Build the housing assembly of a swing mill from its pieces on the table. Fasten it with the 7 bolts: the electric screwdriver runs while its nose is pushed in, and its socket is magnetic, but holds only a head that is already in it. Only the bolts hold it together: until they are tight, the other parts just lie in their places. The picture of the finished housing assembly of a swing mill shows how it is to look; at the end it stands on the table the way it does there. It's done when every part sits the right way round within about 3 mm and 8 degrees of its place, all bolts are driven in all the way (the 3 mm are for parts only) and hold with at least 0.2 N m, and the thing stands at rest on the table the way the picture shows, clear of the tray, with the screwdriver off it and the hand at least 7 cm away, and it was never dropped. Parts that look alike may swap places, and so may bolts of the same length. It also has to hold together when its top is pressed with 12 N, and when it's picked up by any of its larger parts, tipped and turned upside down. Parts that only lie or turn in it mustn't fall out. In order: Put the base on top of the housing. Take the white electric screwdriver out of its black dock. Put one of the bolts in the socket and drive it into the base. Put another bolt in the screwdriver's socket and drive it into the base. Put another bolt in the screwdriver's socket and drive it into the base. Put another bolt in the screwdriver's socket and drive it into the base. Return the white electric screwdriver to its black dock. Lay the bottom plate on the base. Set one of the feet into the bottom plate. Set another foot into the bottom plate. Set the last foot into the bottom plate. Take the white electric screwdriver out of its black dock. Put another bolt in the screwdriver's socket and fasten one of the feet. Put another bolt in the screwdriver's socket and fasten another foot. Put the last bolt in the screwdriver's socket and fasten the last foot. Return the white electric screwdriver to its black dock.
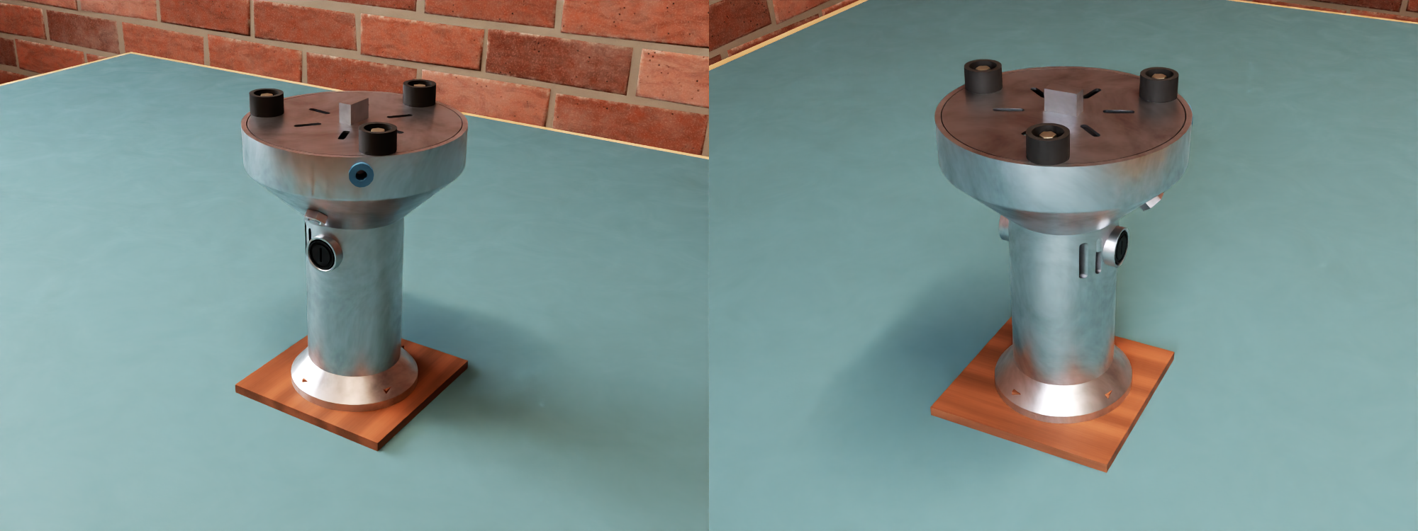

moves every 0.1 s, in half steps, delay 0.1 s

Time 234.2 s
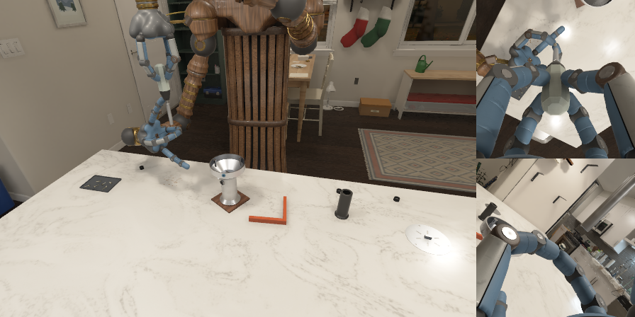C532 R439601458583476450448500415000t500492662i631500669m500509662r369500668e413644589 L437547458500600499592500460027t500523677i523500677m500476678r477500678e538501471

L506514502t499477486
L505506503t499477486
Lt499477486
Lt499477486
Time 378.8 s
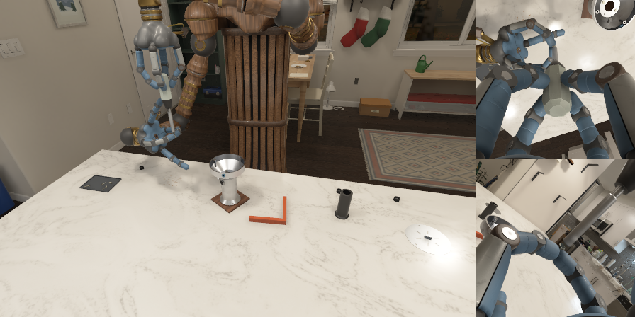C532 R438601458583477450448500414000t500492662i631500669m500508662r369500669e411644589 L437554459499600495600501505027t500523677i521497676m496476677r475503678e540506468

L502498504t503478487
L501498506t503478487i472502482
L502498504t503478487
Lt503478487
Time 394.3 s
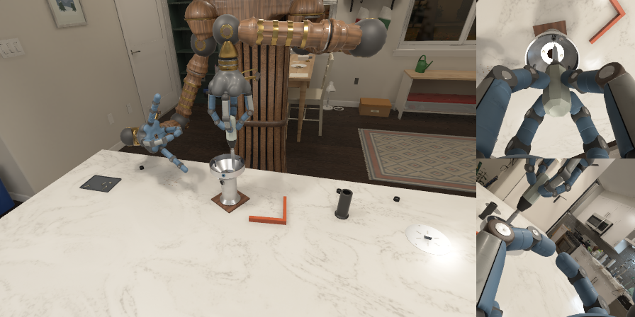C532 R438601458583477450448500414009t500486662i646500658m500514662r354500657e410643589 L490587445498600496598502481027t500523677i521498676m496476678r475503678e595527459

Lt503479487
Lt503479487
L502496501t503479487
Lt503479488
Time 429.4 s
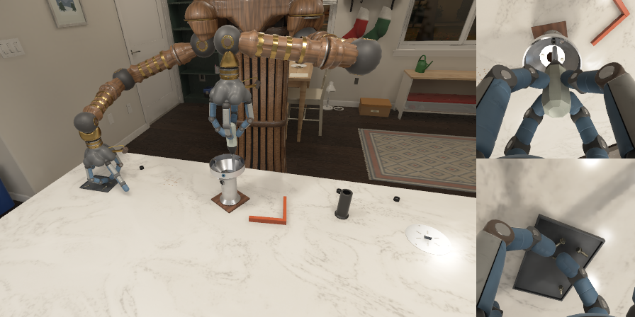C532 R348664479500600501439501421009t500486662i646500658m500514662r354500657e351578581 L490594445497600496598502481027t500523677i522498676m497476677r476502678e595540458

R501508503
hold
hold
Rt500503501m500497501
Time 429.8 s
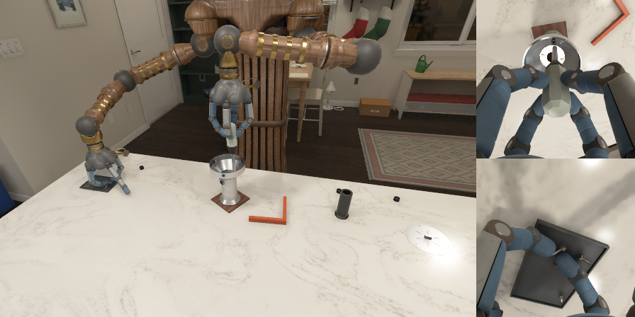C532 R348667479500600501439500421009t500486662i646500658m500514662r354500657e352580581 L491594445497600496598502481027t500523677i522498676m497476677r476502678e595540458

Rt500504500m500496500
R502494501t500505500m500495500
Rt500505500m500495500
R502502501t500504500m500495500
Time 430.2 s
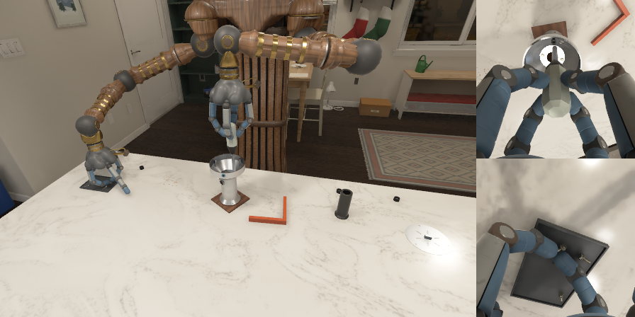C532 R348667479500600500439500421000t500491663i646500658m500510663r354500657e352580582 L490594445497600496598502481027t500523677i522498676m497476677r476502678e595540458

Rt500501499m500497498r501500500
Rt500503497i496500504m500495496r503500503
Ri494500505r505500504
Ri493500506m500495497r508500506
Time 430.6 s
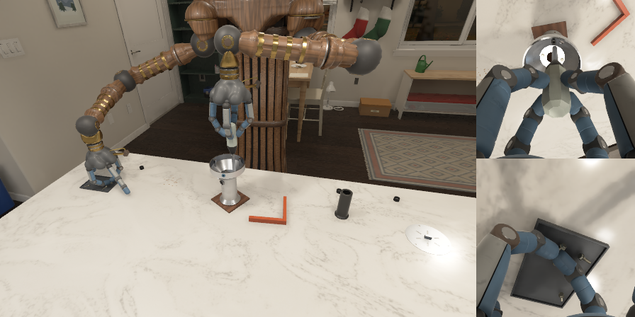C532 R348667479500600500439500421000t500492662i644500659m500508663r355500659e352580582 L491594445497600496598502481027t500523677i522498676m497476677r476502678e595540458

Rt500504497i494500505m500494496r507500505
Rt500505497i493500505m500493496r502500502
Ri494500505m500492495r499500500
Rt500506496i494500504m500491494r501500500
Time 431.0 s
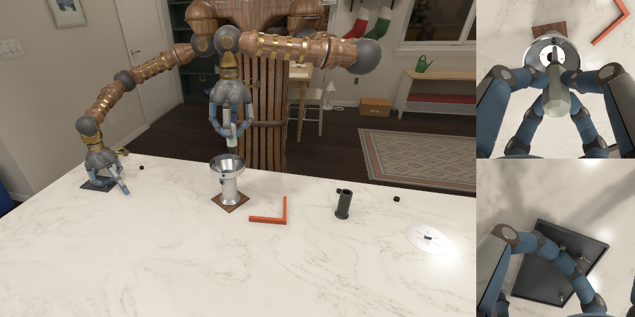C532 R348667479500600500439500421000t500492663i636500666m500508663r366500667e352580582 L491594445497600496598502481027t500523677i522498676m497476677r476502678e595540458

Rt500505497i492500505m500493495r503500502
Rt500504497i493500504m500494496r507500504
R502500501i492500505m500495496r508500505
R502498501t500503498i492500505m500495497r507500504
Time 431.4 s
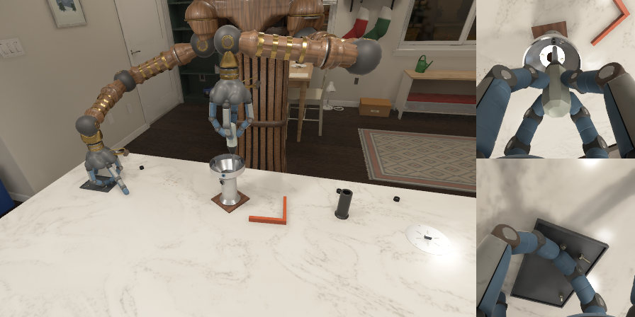C532 R348667479500600500439500421000t500492663i632500668m500508663r367500668e352580582 L491594445497600496598502481027t500523677i522498676m497476677r476502678e595540458

R500496500m500496497r506500504
R500496500i495500503r505500503
R502496501t500502498i497500501r503500502
R503494499i499500500r501500500
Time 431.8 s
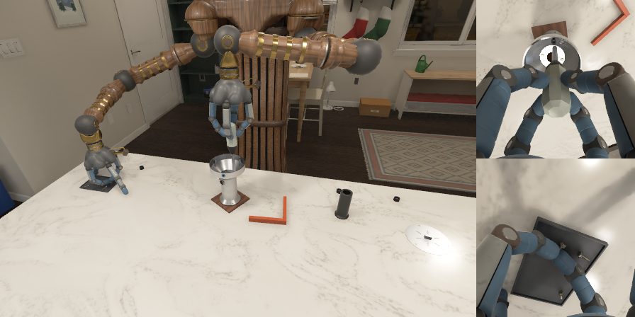C532 R348666479500600500439500421000t500492663i628500671m500508663r372500671e352580582 L490594445497600496598502481027t500523677i522498676m497476677r476502678e595540458

Rr500500499e499494494
Ri502500499m500497498r498500499
R502498501i503500499r497500498
hold
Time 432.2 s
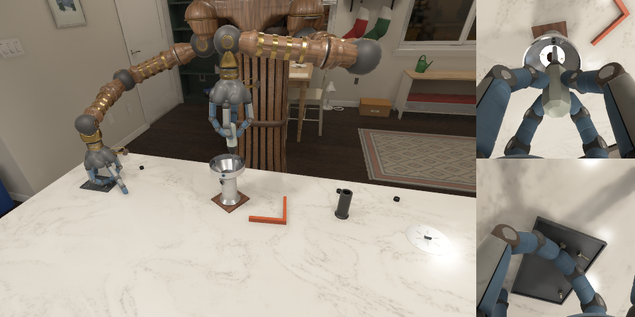C532 R348665479500600500439500421000t500492663i629500670m500508663r371500670e351579581 L490594445497600496598502481027t500523677i522498676m497476677r476502678e595540458

Ri501500499r499500499
Ri501500499r498500499
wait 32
L503512502
R502486501 L500482500e491486499
R503472502 L496442499
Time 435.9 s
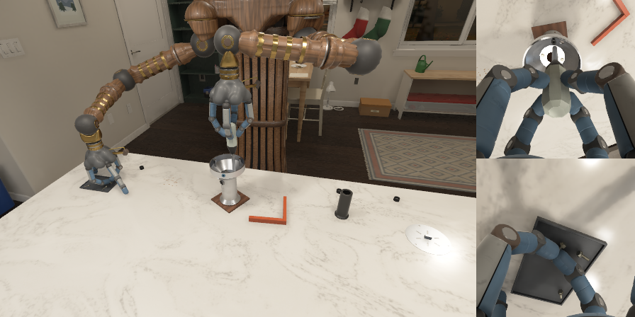C532 R348665479500600501439500421000t500492663i631500669m500508663r369500669e351579581 L491593445498600496598502481027t500523677i522498676m497476677r476502678e595540458

R507454505 L487418505i472502482r532498480e476446500
R516440509e491478503 L478416511m502531480r531498480e471420504
R529424503499500497500 L468424514e463422504
R541414494496498495500 L466434513
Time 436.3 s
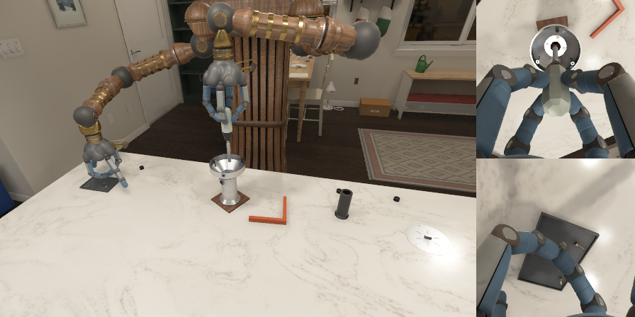C532 R350654479500600500439500421000t500492663i631500669m500508663r369500669e350575583 L486577446498600496598501481027t500523678i522498676m498476678r476502678e591528459

R549418493494498488500 L465452512
R549416495489498480500e495490514 L464456509
R548422497485498473500 L462458510e452474503
R546428497483498469500 L459456513i471501481
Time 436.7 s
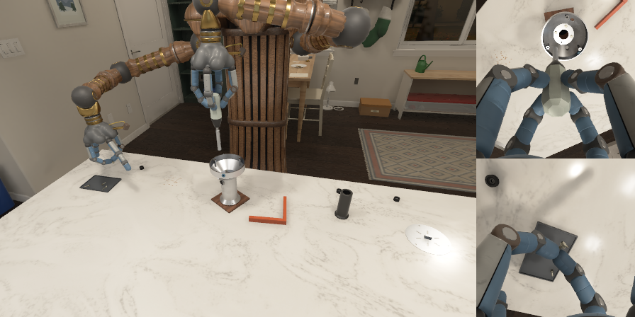C532 R361637477510599493440501420000t500492663i631500669m500508663r369500669e348570586 L478567448498600496598502481027t500523678i522498676m498476678r476502678e582520459

R544438496481498468500 L459456513
R545446495479498466500 L458456512
R547452496479498466500e511538522 L459454510
R546452497480498469500 L460454512
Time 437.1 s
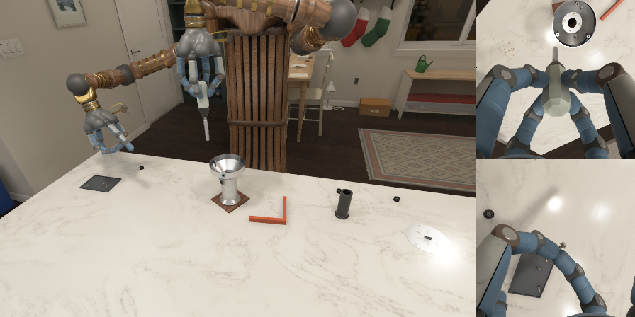C532 R371623476533592480442503419000t500492663i631500669m500508663r369500669e349575592 L468558450498600496598501481027t500523678i522498676m498476678r476502678e572514460

R546454497480498469500 L459454513e446472511
R548456494479498466500 L458456515
R546462493479498466500 L458458515
R544468496478498468500 L460460516
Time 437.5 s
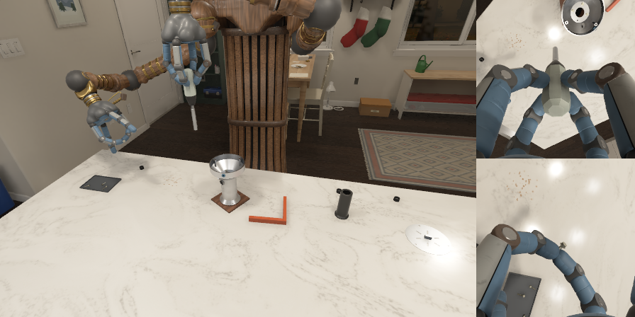C532 R381613474553579468444504417000t500492663i631500669m500508663r369500669e353583597 L458549453498600496598501481027t500523678i522498676m498476678r476502678e561508462

R547472496478498468500 L461460514
R549476495480498469500 L461458514e446476521
R549478495480500469500e535562502 L459458513
R548480494478500468500 L459462513
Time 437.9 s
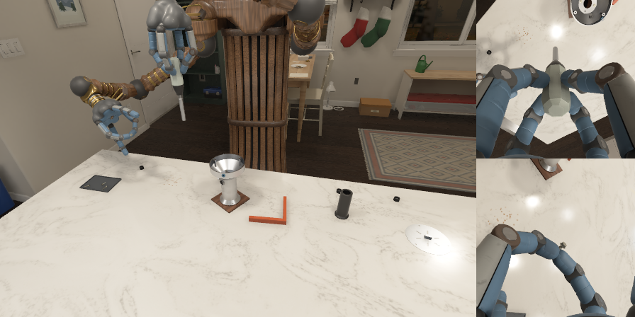C532 R392607473569559458446504416000t500492663i631500669m500508663r369500669e359596600 L449540455498600496598501481027t500523678i522498676m498476678r476502678e550504466

R548484494478498468500 L468470512
R547488491480498469500 L480478508
R547488491480500469500 L492486504
R548490494479500471500e558566494 L501494503m501531480
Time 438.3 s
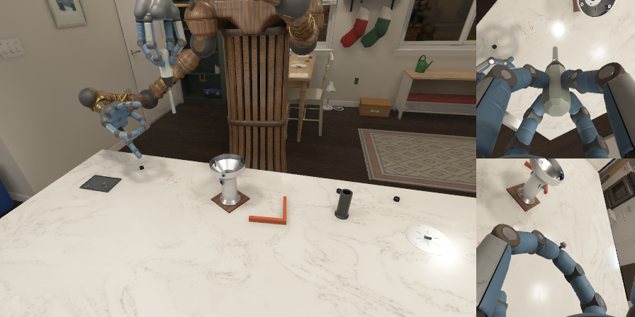C532 R402603471580534452447504415000t500492663i631500669m500508663r369500669e369611600 L442535457498600496598501481027t500523678i522498676m498476678r476502678e542500470

R549492495479500471500 Lr531499481
R551492496480500469500 L503496502
R552496495480500469500
R551498494479500471500e576560485
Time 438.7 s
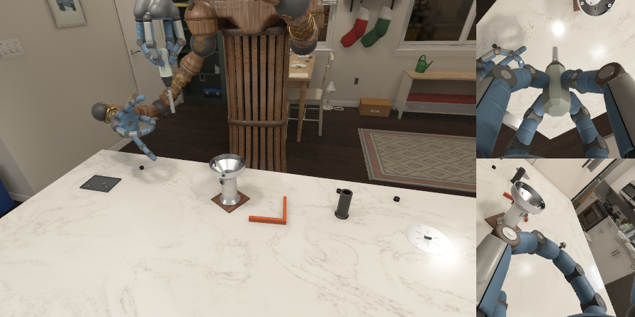C532 R412600469585508448448502415000t500492663i631500669m500508663r369500669e384626599 L442535457498600496598502481027t500523678i522498676m497476678r476502678e541500470

R551502494479500471500
R553504490481500472500
R559502482485498480500
R564500474491498489500e540522474
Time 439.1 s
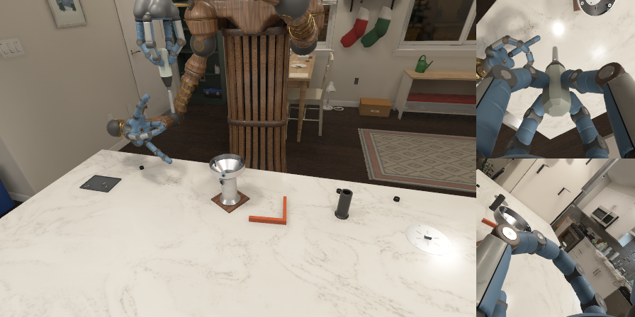C532 R422600467584484448448501415000t500492663i631500669m500508663r369500669e402639596 L441535457498600496598502481027t500523678i522498676m497476678r476502678e541500470

R562498470496500495500
R557498474499500497500
R545496480e507502486
R531496487 Lm502531481
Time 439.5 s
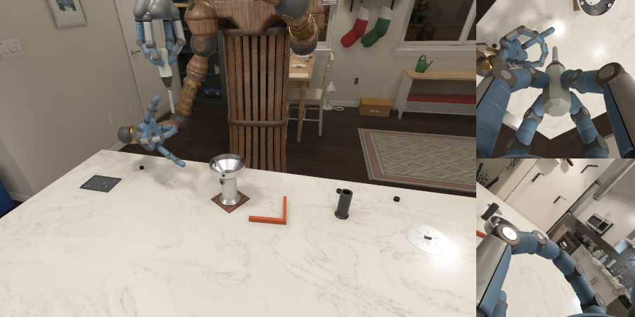C532 R436600460583477450449500414000t500492663i631500669m500508663r369500669e410643591 L442535457498600496598502481027t500523678i522498676m497476678r476502678e541500470

R516498494
hold
hold
hold
hold
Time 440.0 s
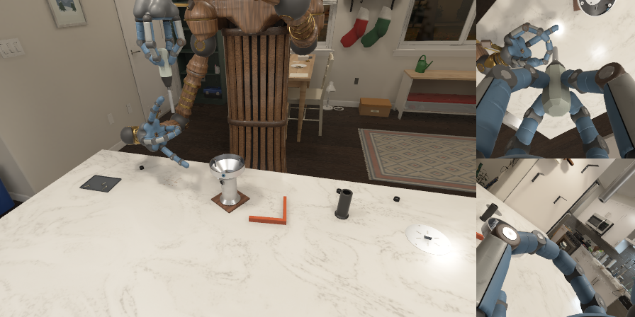C532 R438600459583477450448501414000t500492663i631500669m500508663r369500669e410644590 L442535457498600496598502481027t500523678i522498676m497476678r476502678e541500470

hold
hold
hold
hold
hold
hold
hold
hold
hold
hold
Li471502481r531498481
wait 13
Lr530498481
hold
hold
hold
hold
hold
hold
hold
hold
hold
hold
Lm501531481
hold
hold
hold
hold
hold
hold
hold
hold
L503498502
L501502503500496500500
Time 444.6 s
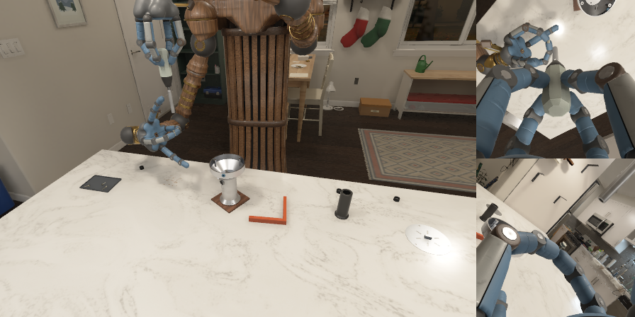C532 R438600459583477450448501414000t500492663i631500669m500508663r369500669e410644590 L441535457498600496598502481027t500523678i522498676m497476678r476502678e541500470

L498510506500490500500
L494518508500482500500i470502480
L492524509500476500500
L489528509500472500500e487510501
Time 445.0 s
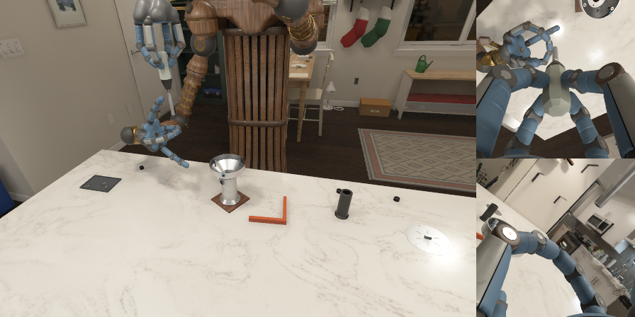C532 R438600459583477450448501414000t500492663i631500669m500508663r369500669e410644590 L440538457498600496599501488027t500523678i522498676m497476678r476502678e540501470

L489532509499472502500
L493534507499478502500
L497532505502486501500
L499526502502494501500
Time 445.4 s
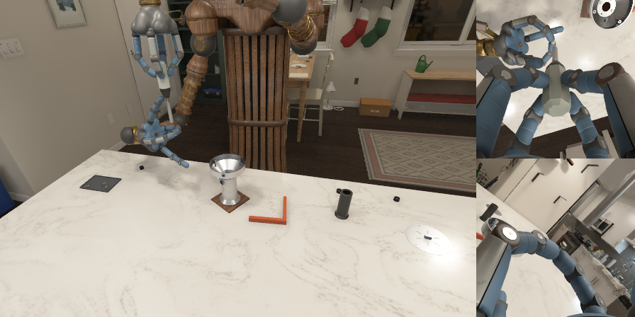C532 R438600459583477450448501414000t500492663i631500669m500508663r369500669e410643590 L438545459499600495600502508027t500523678i522498676m497476678r476502678e539504469

L502518501e498508499
L504508501r530498482
R503498502 L503498502
hold
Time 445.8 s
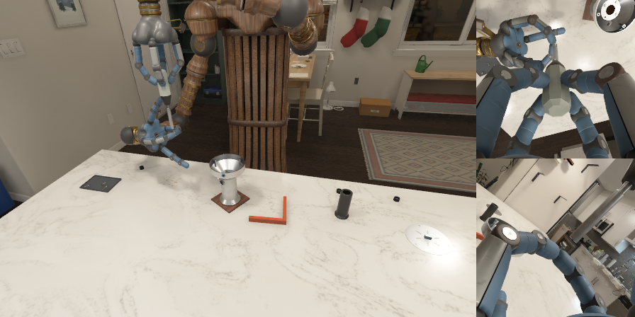C532 R438600459583477450448501414000t500492663i631500669m500508663r369500669e410644590 L437551458499600496599502511027t500523678i522498676m497476678r476502678e539506469

hold
hold
hold
hold
hold
hold
hold
hold
hold
hold
hold
Lt501478487
hold
hold
hold
hold
hold
Lm502530481
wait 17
Lm501530481
hold
hold
L508500506
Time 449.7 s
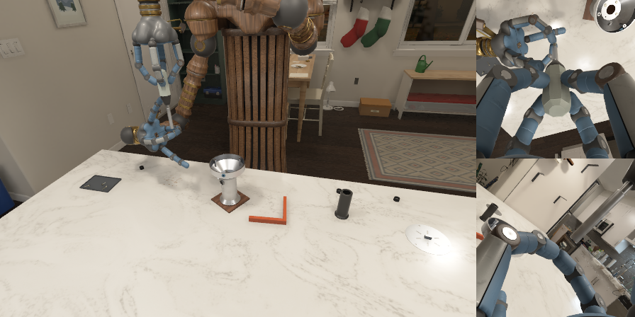C532 R438600459583477450448501414000t500492663i631500669m500508663r369500669e410644590 L437550459499600496599502511027t500523678i522498676m497476678r475502678e539506469

L512504508
R503496502 L510506507
L507504505
L505502503
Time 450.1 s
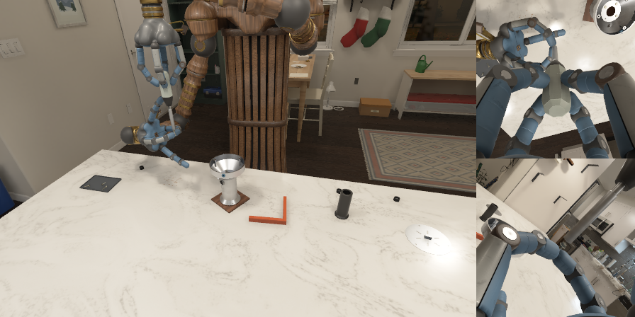C532 R439600459583477450448501414000t500492663i631500669m500508663r369500669e410644590 L438552460499600496599502511027t500523678i522498676m497476678r475502678e540507468

L504502501
L502500501t501478487
Lt501478487m502530481
Lt501478487
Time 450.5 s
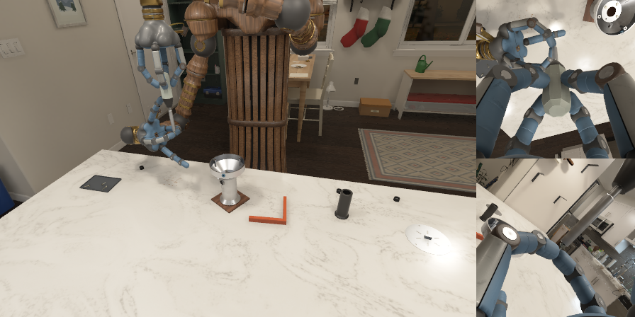C532 R438600459583477450448501414000t500492663i631500669m500508663r369500669e410644590 L438553459499600496599502511027t500523678i522498676m497476678r475502678e540507468

L503498502t501478487
Lt501478487
L503498502t501478487
L501498503t501478487
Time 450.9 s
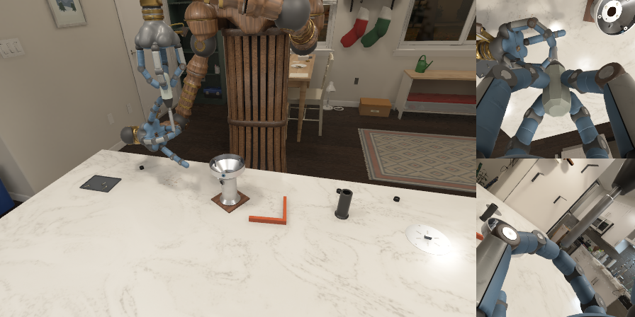C532 R438600459583477450448501414000t500492663i631500669m500508663r369500669e410644590 L438553459499600496599502511027t500523678i522498676m497476678r475502678e540508468

Lt501478487
L499498504t501478487
Lt501478487
hold
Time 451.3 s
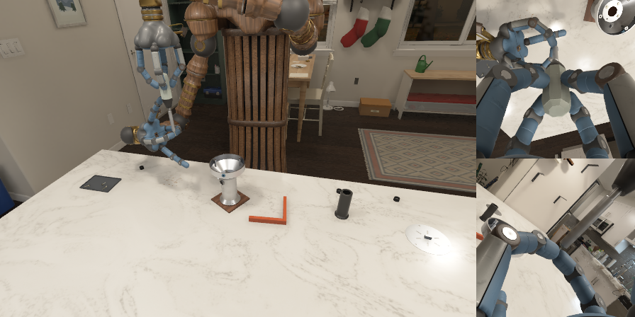C532 R438600459583477450448501414000t500492663i631500669m499508663r369500669e410644590 L437554460499600496599502511027t500523678i522498676m497476678r476502678e540508468

Rm501498498
L506496502
L507498500
Rm501498499 L507498500t501478487
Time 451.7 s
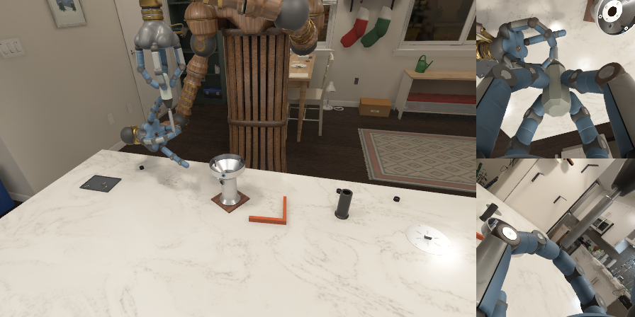C532 R438600459583477450448501414000t500492663i631500669m500508663r369500669e410644590 L438554460499600496599502511027t500523678i522498676m497476678r475502678e540508468

Lt501478487
L504494501
Rm500497498 L504490501t501478487
L503488502t501478487
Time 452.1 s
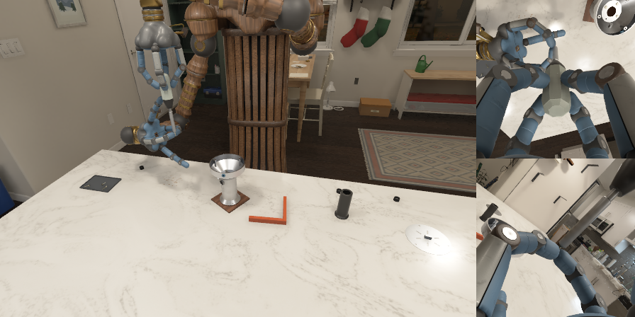C532 R438600459583477450448501414000t500492663i631500669m500509663r369500669e410644590 L438554459499600496599502511027t500523678i522498676m497476678r475502678e540508467

L504490505t501478487
Lt501478487
L503494502t501478487
Lt501478487
Lt501478487
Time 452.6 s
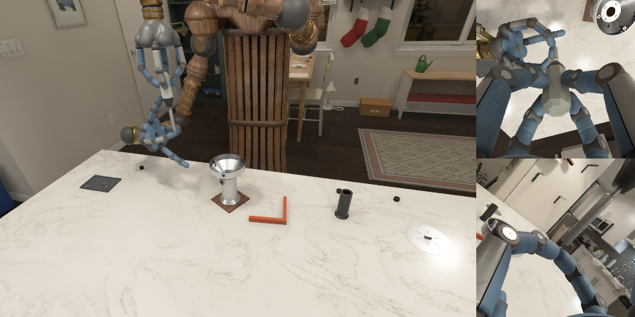C532 R438600459583477450448501414000t500492663i631500669m501509663r369500669e410644590 L438553459499600496599502511027t500523678i522498676m497476678r476502678e540507468

Lt501478487
Lt501478487
Lt501478487
Lt501478487
Lt501478487
Lt501478487
Lt501478487
Rm499496497 Lt501478487
Lt501478487
Lt501478487
Lt501478487
Lt501478487
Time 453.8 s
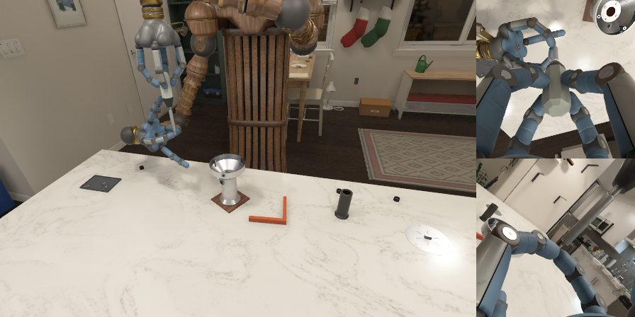C532 R438600459583477450448501414000t500492663i631500669m500509663r369500669e410644590 L438553459499600496599502511027t500523678i522498676m497476678r475502678e540507468

Lt501478487
Lt501478487
Lt501478487
Lt501478487
Lt501478487
Lt501478487
Lt501478487
Lt501478487
Lt501478487
Rt500501499 Lt501478487
Lt501478487
Lt501478487
Rt500502499 Lt501478487
Lt501478487
Lt501478487
Lt501478487
Lt501478487
Lt501478487
Lt501478487
Lt501478487
Lt501478487
Lt501478487
Lt501478487
Lt501478487
Lt501478487
Lt501478487
Lt501478487
Lt501478487
Lt501478487
Lt501478487
Lt501478487
Rm499497498 Lt501478487
Rt500501499m500499499 Lt501478487
Rt500499500m500501500 Lt501478487
Rt500498500m500502500 Lt501478487
Rt500497500m500503500 Lt501478487
Rt500497500m500503500 Lt501478487
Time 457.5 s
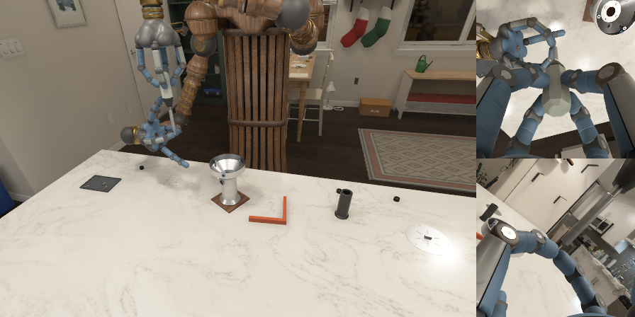C532 R438600459583477450448501414000t500491663i631500669m500510663r369500669e410644590 L438553459499600496599502511027t500523678i522498676m497476678r475502678e540507468

Rt500496500i507500495m500504500r493500495 Lt501478487
Ri511500492r490500492 Lt501478487
Ri511500491r489500491 Lt501478487
Rt500499500i508500493r492500493 Lt501478487
